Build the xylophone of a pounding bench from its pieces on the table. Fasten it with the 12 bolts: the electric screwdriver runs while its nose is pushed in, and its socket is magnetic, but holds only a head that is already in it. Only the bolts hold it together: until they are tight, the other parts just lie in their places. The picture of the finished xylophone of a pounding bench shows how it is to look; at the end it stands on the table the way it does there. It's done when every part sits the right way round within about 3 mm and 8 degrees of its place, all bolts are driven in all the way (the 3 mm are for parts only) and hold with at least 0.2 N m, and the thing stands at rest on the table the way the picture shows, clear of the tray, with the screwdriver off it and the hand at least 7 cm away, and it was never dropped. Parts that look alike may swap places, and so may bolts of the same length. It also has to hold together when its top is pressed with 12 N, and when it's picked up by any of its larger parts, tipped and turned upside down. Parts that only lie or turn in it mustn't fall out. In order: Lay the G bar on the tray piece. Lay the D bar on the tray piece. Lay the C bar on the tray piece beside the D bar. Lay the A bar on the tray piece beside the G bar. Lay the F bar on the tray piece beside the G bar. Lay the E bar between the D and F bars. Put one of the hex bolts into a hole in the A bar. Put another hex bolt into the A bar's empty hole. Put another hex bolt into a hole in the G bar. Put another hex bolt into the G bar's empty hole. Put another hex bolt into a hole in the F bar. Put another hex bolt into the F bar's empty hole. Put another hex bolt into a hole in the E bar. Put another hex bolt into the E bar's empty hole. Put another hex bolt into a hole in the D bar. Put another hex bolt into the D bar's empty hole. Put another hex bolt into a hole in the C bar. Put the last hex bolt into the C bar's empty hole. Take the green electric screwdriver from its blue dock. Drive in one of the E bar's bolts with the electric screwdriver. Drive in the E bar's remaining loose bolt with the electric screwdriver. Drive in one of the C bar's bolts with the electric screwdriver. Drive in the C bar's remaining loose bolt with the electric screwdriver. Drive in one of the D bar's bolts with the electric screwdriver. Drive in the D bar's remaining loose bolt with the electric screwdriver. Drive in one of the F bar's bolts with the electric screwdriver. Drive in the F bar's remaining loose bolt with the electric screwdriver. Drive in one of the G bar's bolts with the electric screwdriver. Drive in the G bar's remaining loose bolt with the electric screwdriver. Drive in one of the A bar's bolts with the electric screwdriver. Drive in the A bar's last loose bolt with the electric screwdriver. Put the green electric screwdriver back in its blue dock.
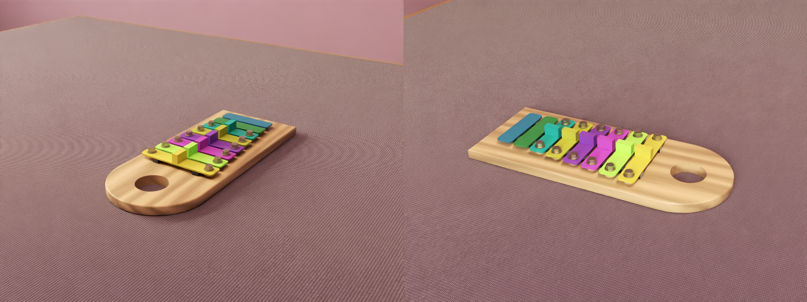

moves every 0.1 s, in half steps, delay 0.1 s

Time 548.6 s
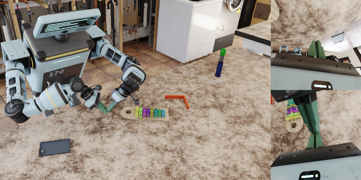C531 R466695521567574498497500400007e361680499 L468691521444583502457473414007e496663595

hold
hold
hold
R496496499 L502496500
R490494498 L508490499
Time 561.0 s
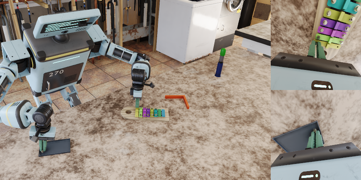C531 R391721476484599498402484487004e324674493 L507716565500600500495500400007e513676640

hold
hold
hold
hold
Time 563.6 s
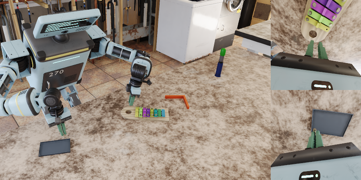C531 R417707492515599498420511441004e334669491 L495701549479598501520505402016e512665623

R557484532493470481500 L475480467504486513500
R557484532491470480500 L475482467504486513500
R557484532491470480500 L477482468504486511500
R557486534491472480500 L477482468504486511500
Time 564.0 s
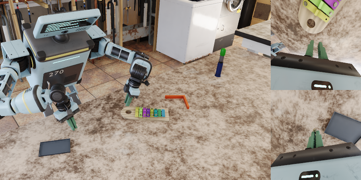C531 R430704499530595498437518424004e340670492 L489697542469595501529511405016e509664615

R557488534489472482500 L475482467506486513500
R557486536487472482500 L475482467506486513500e485488469
R555486534487472482500 L477480468506486511500
R557484536485472479500 L475480467506486511500
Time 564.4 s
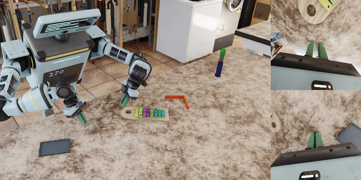C531 R442701507543590498457518411004e347672493 L484693535461592501538518409016e505662608

R557484534485472479500 L475480467506486513500
R557484534483474481500 L475480467506486513500
R557484534483474481500 L475480467506486511500
R556486530483476481500 L475482469506488511500
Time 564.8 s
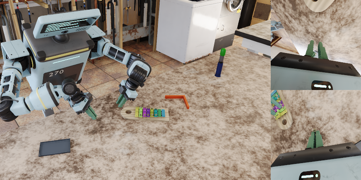C531 R454698514556583498479511403004e354673494 L479688528452588502545526414016e501660601

R552488527483478483500 L475484469506488511500
R545490524486482485500 L476492476507490509500
R535492520490486488500 L479500482505492507500
R518496511493492493500 L480510488503496505500
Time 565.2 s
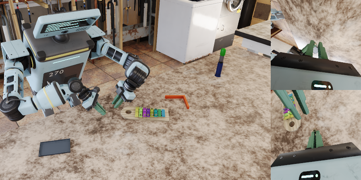C531 R465695520566575498495502400004e359674496 L474686522445584502549534420016e497659596

L481518495502498502500
R500500500 L484520497
L490516500
L496510501
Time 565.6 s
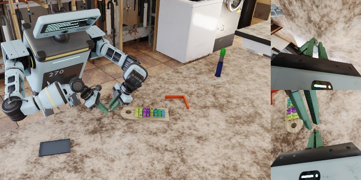C531 R466695521567574498497500400004e360674496 L470689521444583502550535421016e496662595

hold
hold
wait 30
L498502500498504500500
L496506499494510499500
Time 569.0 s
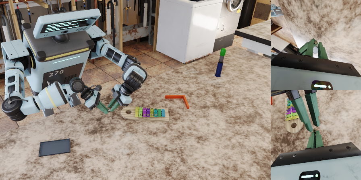C531 R466695521567574498497500400004e360674496 L470690521444583502550535421016e496662595

L494508499492510499500
L494508499
L496508501
hold
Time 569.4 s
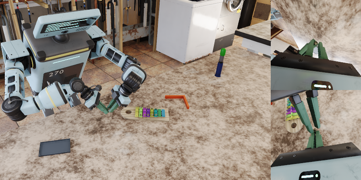C531 R466695521567574498497500400004e360674496 L469691521445583501546531417016e496663596

hold
hold
L500500500500502500484
hold
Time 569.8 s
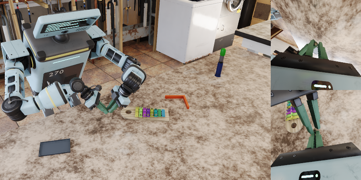C531 R466695521567574498497500400004e360674496 L469692521445583501546532417015e496664595

R500500500
hold
R500500500500500500515
R500500500500500500506 L500500500
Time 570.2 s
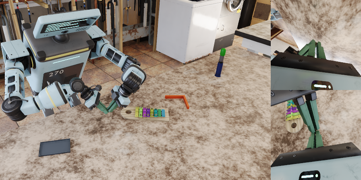C531 R466695521567574498497500400006e360674496 L469692521445583502545531416007e496664595

hold
hold
R498498500 L502496498
R494496501 L506492499
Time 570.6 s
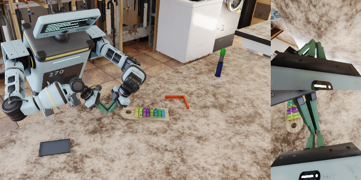C531 R466695521567574498497500400009e359674496 L469692521445583502545532416007e496663595

R482492499500500502500 L512486500
R468486495499500504500 L522484504499500496500
R456484482501500508500 L531488509497502491500
R446484470500500512500 L538498517496506487500
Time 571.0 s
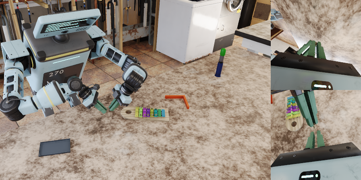C531 R461693520566575498497500400009e355672494 L472689522446584501545530416007e497661596

R438486457501500518500 L544512526497508481500e524490526
R434490450502498525500 L551526535496508475500
R430494445501500527500e460462485 L554532540495510473500
R430498445501500527500 L556532540495512473500
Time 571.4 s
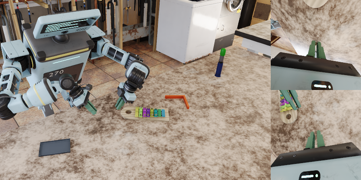C531 R448690511554584499498500400009e346666491 L482692528460592501544520413007e503660603

R431504443501500529500 L556534540497512473500
R429506443501500529500 L556534538497512473500
R429508443501500529500 L558534539497512471500
R429510443500500526500 L556532540497510471500
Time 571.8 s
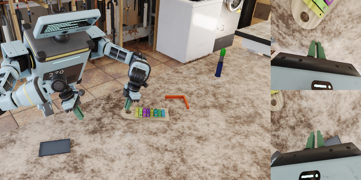C531 R432691498536593499497500400009e339661490 L494700536480598501539509408007e508662613

R430514445500500526500 L551534535498510475500
R432516448501500529500 L542534528499508482500e515502533
R432518448501500529500 L531534520498506486500
R436520450500500526500 L518530511499504492500
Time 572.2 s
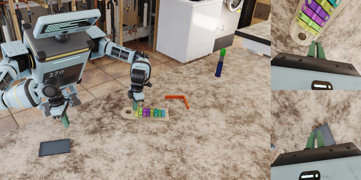C531 R417694487516599500498500400009e333659489 L504707544497600500534501406007e511663620

R442520458500500522500 L508526503501502496500
R455518466501500518500 L504520501
R472512477500500512500 L500512500
R488504490 L500506500
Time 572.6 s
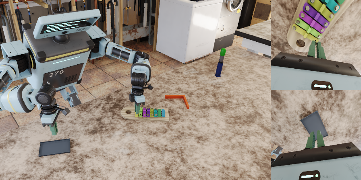C531 R406698478501600501498501400009e331658489 L506712544500600500533500405007e511665621

hold
R500500500
hold
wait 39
L500504502
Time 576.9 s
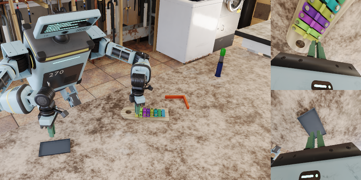C531 R405698477500600500498500400009e331658489 L506713544500600500533500405007e511665621

L500512502
L500512502
L498506500
L500500500
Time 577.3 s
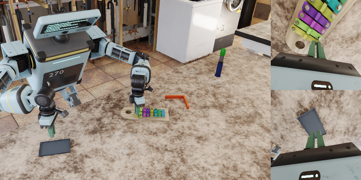C531 R405698477500600500498500400009e331658489 L506714545500600500533500406007e511666621

L502500500
hold
L500502502
L498506500
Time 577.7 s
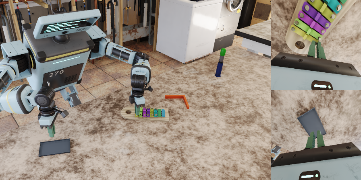C531 R405698477500600500498500400009e331658489 L506715545500600500533500405007e511666621

L498510498
L500510498
L504506501
L502502502
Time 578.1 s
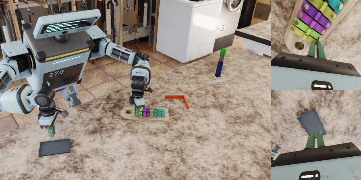C531 R405698477500600500498500400009e331658489 L506716545499600500533500405007e511667621

L500502502
hold
L500502500
hold
